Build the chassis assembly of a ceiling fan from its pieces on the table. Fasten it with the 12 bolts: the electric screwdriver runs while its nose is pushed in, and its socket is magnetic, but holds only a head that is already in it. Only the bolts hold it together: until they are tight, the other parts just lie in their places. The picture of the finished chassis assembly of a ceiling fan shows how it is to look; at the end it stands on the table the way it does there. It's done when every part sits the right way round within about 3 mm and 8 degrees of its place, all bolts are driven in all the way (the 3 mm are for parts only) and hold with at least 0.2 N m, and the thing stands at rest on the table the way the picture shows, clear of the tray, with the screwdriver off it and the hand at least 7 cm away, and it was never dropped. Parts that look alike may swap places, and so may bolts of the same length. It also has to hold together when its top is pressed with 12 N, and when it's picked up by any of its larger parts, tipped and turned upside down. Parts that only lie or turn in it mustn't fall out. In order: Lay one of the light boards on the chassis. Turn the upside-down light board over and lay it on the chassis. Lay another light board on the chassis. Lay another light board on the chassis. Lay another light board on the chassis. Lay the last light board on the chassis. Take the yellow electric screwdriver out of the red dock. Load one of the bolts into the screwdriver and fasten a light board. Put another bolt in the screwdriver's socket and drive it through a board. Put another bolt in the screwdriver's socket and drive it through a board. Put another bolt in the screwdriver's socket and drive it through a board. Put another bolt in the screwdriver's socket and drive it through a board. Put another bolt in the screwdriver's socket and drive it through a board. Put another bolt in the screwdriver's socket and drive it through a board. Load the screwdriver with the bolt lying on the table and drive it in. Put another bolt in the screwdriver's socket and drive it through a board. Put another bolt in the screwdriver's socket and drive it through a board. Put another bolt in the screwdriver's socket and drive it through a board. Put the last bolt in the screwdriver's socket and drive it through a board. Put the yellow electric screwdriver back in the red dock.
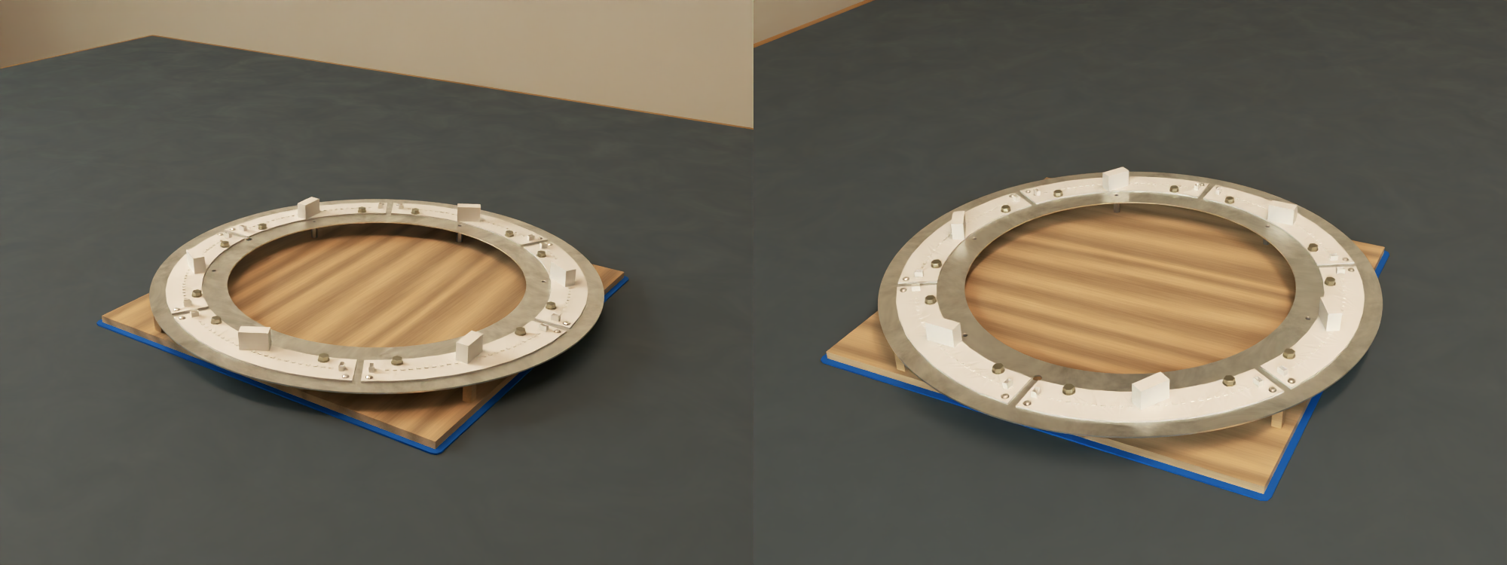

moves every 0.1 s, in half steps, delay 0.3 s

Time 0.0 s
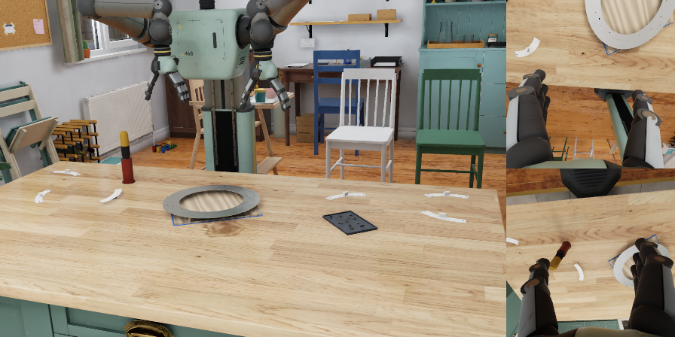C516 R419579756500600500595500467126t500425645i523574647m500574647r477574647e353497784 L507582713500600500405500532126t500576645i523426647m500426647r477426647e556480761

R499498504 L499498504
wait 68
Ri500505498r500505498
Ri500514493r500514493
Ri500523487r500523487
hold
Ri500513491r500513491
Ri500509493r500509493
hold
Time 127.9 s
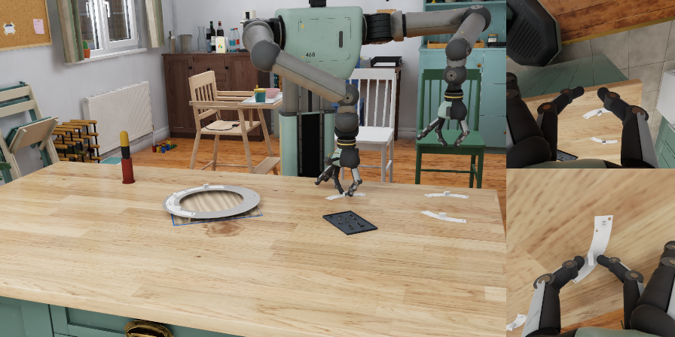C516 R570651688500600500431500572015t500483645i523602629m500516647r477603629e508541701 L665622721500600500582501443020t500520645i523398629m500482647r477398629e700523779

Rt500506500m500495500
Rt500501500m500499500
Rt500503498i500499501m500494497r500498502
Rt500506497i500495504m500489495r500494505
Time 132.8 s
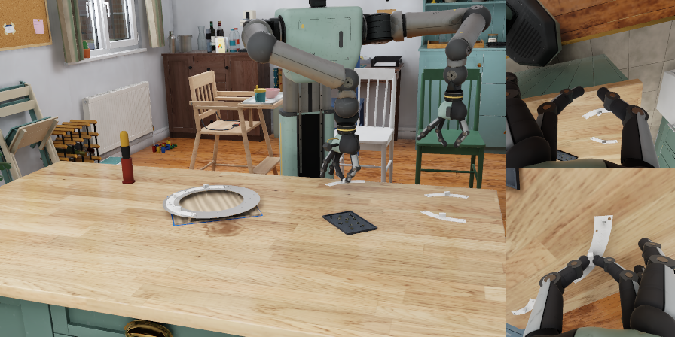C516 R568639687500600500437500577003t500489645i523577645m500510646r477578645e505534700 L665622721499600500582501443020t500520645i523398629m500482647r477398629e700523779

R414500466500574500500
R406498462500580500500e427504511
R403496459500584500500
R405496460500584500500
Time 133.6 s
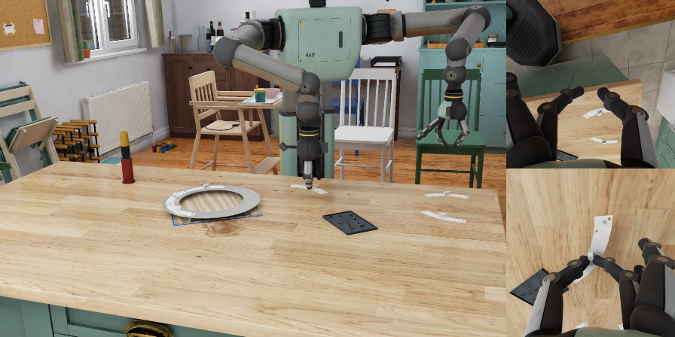C516 R532639671500600500541500591003t500489645i523577645m500510646r477578645e476538705 L665622721500600500582501443020t500520645i523398629m500482647r477398629e700523779

R405498461500584502500e460502519
R406498462498582501500
R405498461498584500500
R406496462500584500500
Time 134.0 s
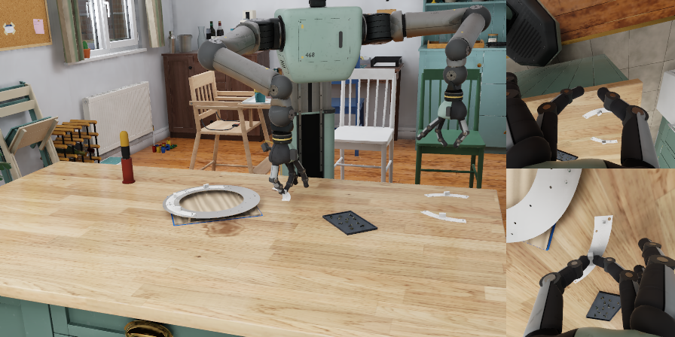C516 R514639663500600500583500555003t500489645i523577645m500510646r477578645e465539710 L665622721500600500582501443020t500520645i523398629m500482647r477398629e700523779

R406500462500582500500
R405502461500582500500
R405498461500584500500e502504500
R410496463498580501500
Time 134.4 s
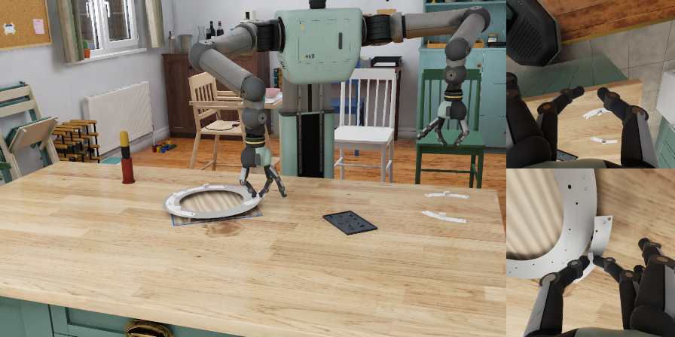C516 R493639654500600500600500495003t500489645i523577645m500510646r477578645e458541713 L665622721500600500582500443020t500520645i523398629m500482647r477398629e700523780

R421498468498570501500
R438500476500554500500
R461498484500536500500
R477498492500520502500
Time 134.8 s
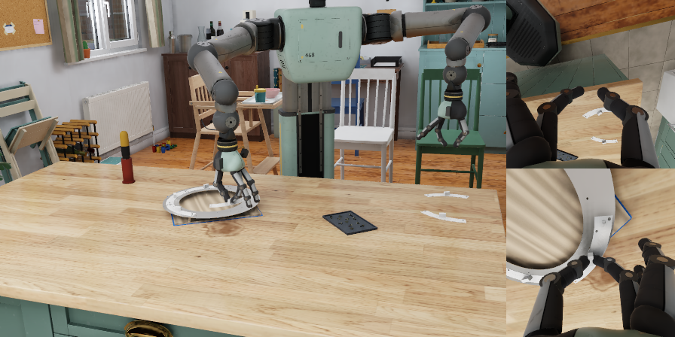C516 R474640646500600500580500440003t500489645i523577645m500510646r477578645e458542714 L665622721500600500582501443020t500520645i523398629m500482647r477398629e700523779

R490498499498508501500
hold
R501498504500500500500
R501498502
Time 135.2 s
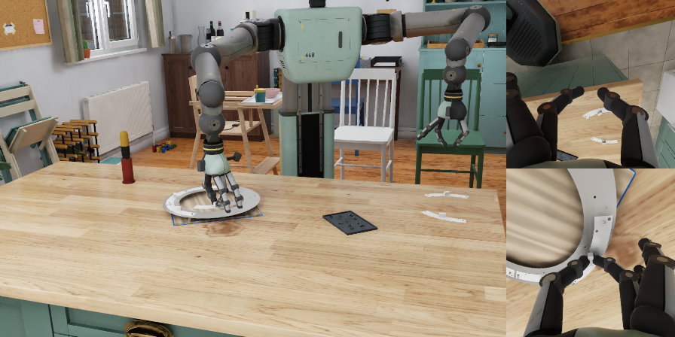C516 R468640643500600500568500427003t500489645i523577645m500510646r477578645e460543713 L665622721500600500582501443020t500520645i523398629m500482647r477398629e700523779

hold
hold
hold
hold
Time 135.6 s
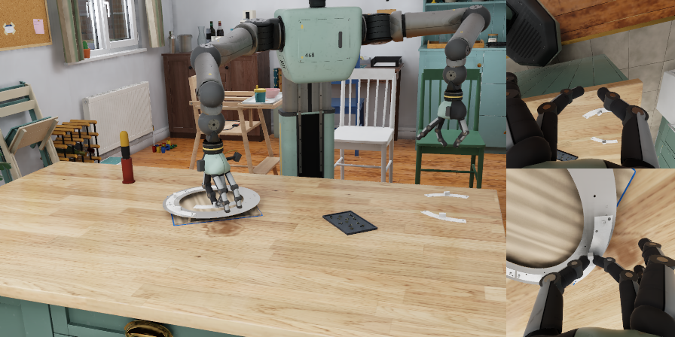C516 R468640643500600500568500427003t500489645i523577645m500510646r477578645e460543713 L665622721500600500582501443020t500520645i523398629m500482647r477398629e700523779

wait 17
Rm500487495
hold
hold
hold
R501504502498500500500m500487494
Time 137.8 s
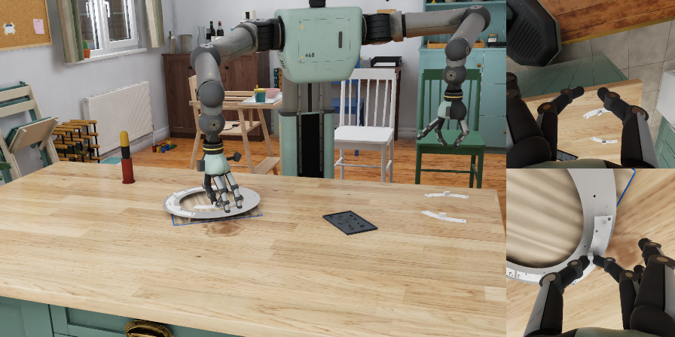C516 R468640643500600500568500427003t500489645i523577645m500510647r477578645e460543713 L665622721500600500582501443020t500520645i523398629m500482647r477398629e700523779

R503512505
R503520505498500500500
R501520502496500499500
R501518502
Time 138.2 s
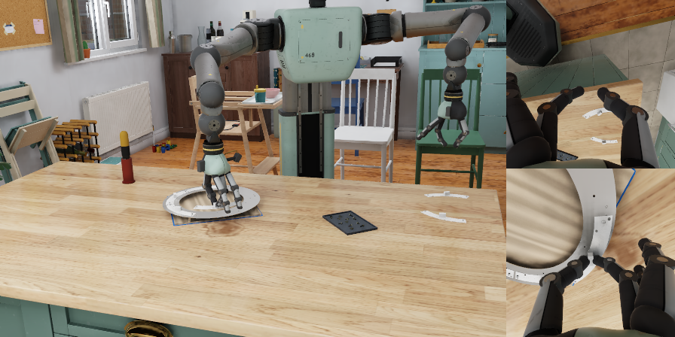C516 R468642644500600499568499427003t500489645i523577645m500510646r477578645e460544713 L665622721500600500582501443020t500520645i523398629m500482647r477398629e700523779

R499512504
R499506504
R500502502
R501500504
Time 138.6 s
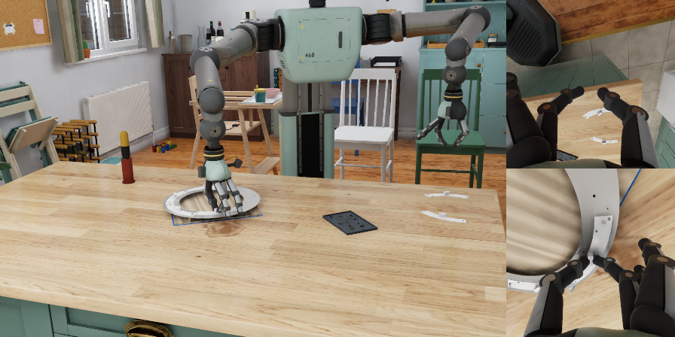C516 R468645644500600498568498427003t500489645i523577645m500510646r477578645e460546714 L665622721500600500582501443020t500520645i523398629m500482647r477398629e700523779

hold
R499500504
R498500501
R498500500
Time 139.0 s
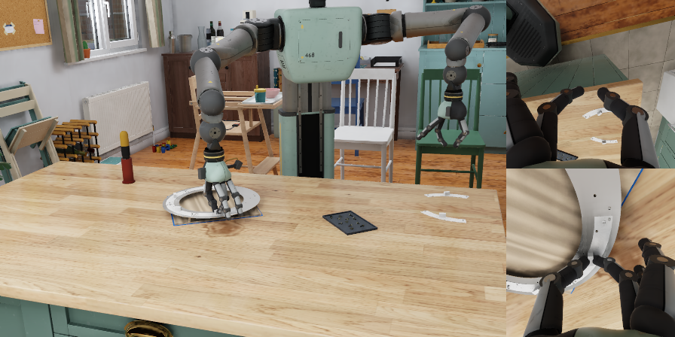C516 R468646644500600498568498427003t500489645i523577645m500510646r477578645e460546714 L665622721500600500582501443020t500520645i523398629m500482647r477398629e700523779

R500498498
R504498501
hold
R503498505
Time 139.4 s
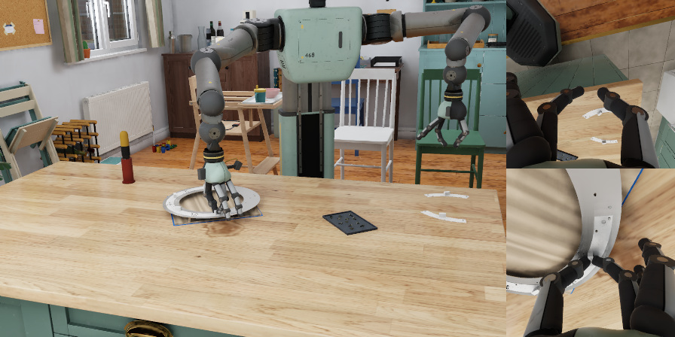C516 R468646644500600498568498427000t500491644i523577645m500508646r477578645e461547713 L665622721500600500582501443020t500520645i523398629m500482647r477398629e700523779

R500500506
R499500506
R497500503
R500500502
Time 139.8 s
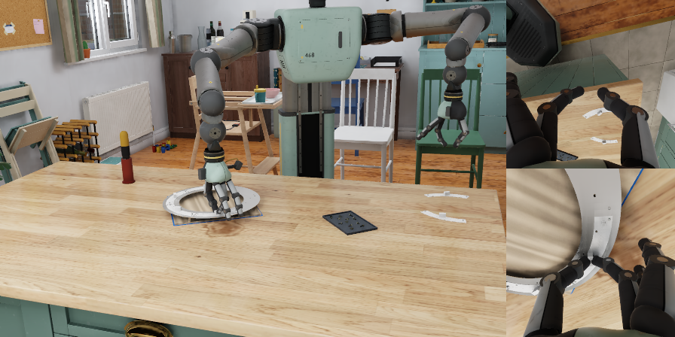C516 R469646644500600497568498427000t500491644i523577645m500508646r477578645e460547714 L665622721500600500582501443020t500520645i523398629m500482647r477398629e700523779

Rm500490496
R502498500m500491496
hold
hold
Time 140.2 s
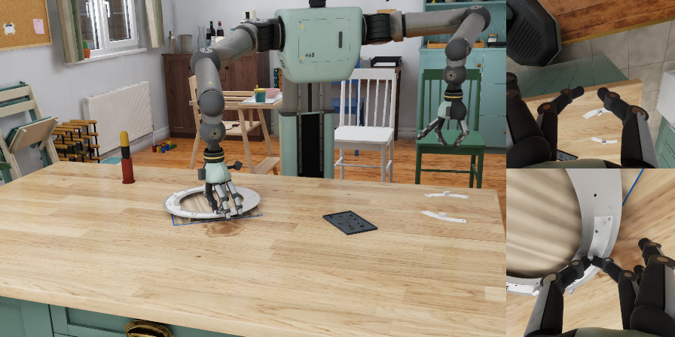C516 R468646644500600498568498427000t500492644i523577645m500507645r477578645e460547714 L665622721500600500582501443020t500520645i523398629m500482647r477398629e700523779

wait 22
Rt500505498m500494497
Rt500501499m500498499
Rt500499500m500501500
hold
Rt500499500m500501500
Rt500499500m500501500
Rt500496500m500503500
Rt500491500i500509495m500508500r500509495
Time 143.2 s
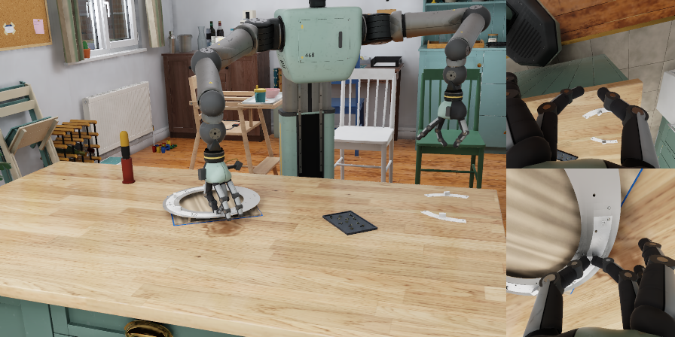C516 R469646643500600498568498427001t500490644i523577645m500508645r477578645e461547713 L665622721500600500582501443020t500520645i523398629m500482647r477398629e700523779

Rt500489501i500517491m500509501r500514492
Rt500489501r500514492
Rt500494501i500513492m500504501r500512492
Rt500498501i500510492r500510493
R499498504t500501500i500508493r500508494
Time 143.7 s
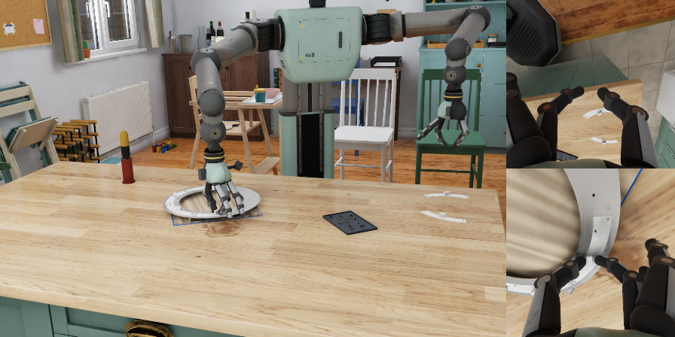C516 R469646643500600498568498427019t500480645i523593637m500516646r477591638e461547713 L665622721500600500582501443020t500520645i523398629m500482647r477398629e700523779

R499492504r500506496
R501486502i500503497r500504497
R505476497t500501500
R511472490m500501500r500501499
